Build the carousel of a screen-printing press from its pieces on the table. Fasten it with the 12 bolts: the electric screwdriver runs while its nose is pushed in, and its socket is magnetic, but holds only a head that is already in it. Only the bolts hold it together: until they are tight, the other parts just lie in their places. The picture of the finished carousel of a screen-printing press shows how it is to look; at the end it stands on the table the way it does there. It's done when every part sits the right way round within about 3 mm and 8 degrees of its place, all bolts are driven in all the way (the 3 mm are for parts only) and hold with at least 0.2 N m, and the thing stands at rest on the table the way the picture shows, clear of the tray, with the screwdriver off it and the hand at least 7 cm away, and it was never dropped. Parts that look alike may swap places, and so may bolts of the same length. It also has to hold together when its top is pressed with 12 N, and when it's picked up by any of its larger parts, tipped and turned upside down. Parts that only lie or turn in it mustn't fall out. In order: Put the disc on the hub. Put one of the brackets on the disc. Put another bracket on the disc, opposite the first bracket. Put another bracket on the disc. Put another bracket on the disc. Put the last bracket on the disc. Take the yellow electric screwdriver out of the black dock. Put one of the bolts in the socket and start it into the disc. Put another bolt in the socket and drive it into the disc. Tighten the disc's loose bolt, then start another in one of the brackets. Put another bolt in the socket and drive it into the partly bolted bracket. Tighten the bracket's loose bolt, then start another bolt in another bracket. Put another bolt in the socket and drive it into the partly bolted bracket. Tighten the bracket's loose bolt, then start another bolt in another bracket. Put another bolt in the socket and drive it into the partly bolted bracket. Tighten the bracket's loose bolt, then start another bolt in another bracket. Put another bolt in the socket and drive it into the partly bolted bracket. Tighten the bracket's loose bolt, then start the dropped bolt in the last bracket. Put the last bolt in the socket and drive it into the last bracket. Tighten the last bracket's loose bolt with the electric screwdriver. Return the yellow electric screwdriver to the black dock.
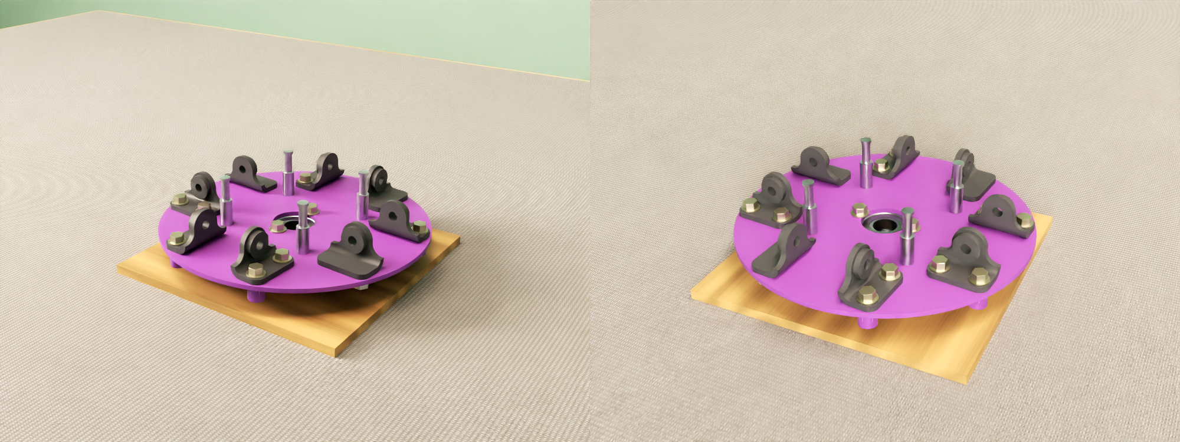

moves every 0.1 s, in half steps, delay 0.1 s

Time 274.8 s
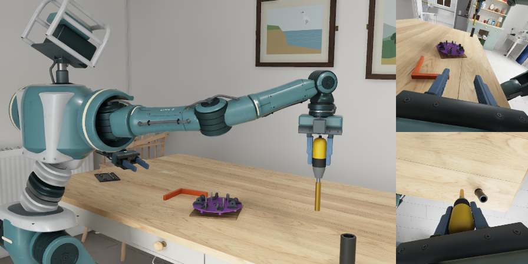C508 R581567569499600500595501467036e510533558 L443604724570525434432499427054e335572736

B509532500
B508529500
B507525500
B506521500
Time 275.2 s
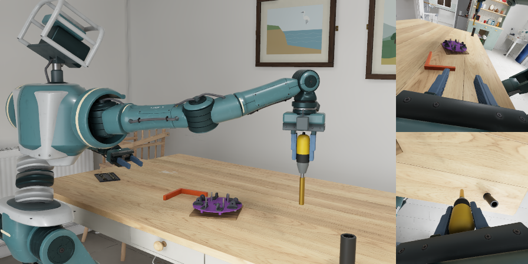C508 R574567580499600500594501467036e503533569 L436604735570525434432499427054e328572748

B505515500
B503510500
hold
hold
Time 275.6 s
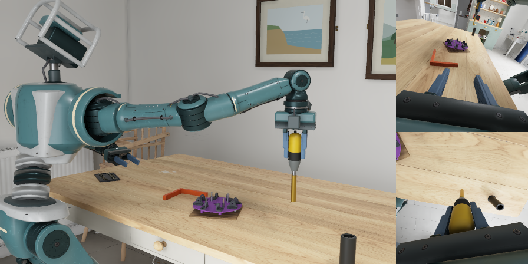C508 R571567584499600500594501467036e500533574 L434604740570525434432499427054e325572752

hold
hold
hold
hold
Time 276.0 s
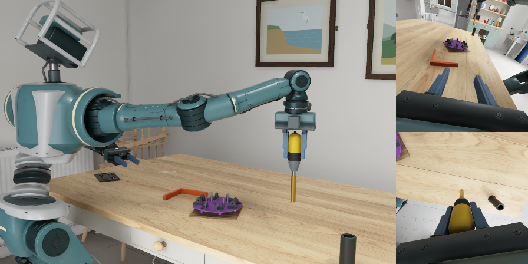C508 R571567584499600500594501467036e500533574 L434604739570525434432499427054e326572752

hold
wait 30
R495498505 L499500502502500499460
R485500519 L496504509510504497460
R471502535 L493508519520508496460
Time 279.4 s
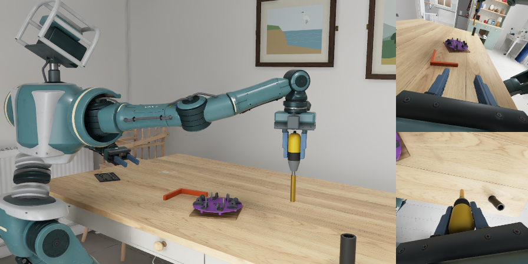C508 R571567585499600500594501467036e499534572 L434604740570526434431500427048e326571752

R454504559 L487512529532512495466
R442504573 L482516538543514492500
R435502577 L476520546549518490500
R431500578 L473522551555524490500
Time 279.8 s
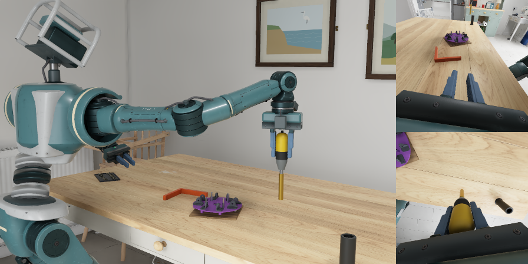C508 R559568600500600500595500467036e496537565 L430608748565542436425525440009e326569753

R429500579 L473524551556526492500
R431502578 L474524553554528493500
R431504578 L473522551552532493500
R433504579 L476520553551534496500
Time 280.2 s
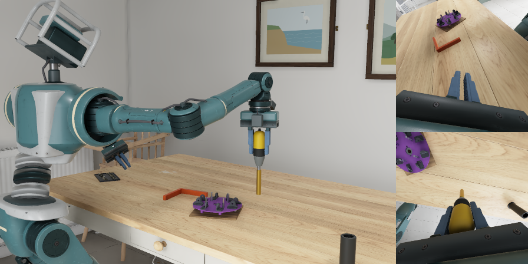C508 R546569614500600500595500467036e495537564 L425612757557560443418547467009e327566755

R436502581 L478518552549536496500
R434502581 L476518555547538497500e515482510
R431502580 L475520557548540499500
R431504578e517492530 L473522558546542501500
